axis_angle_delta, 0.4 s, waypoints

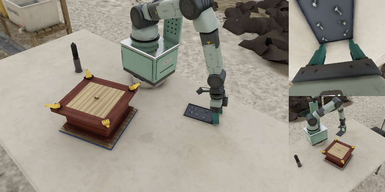R 26 482 779, -7 21 -98, -95 -30 0, 68. Camera 862 762 1583, -56 -52 -64, -68 73 0

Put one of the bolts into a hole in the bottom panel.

position: 0.8 -2.3 -0.1; rotation: -0.98 -0.11 -0.14 0.8
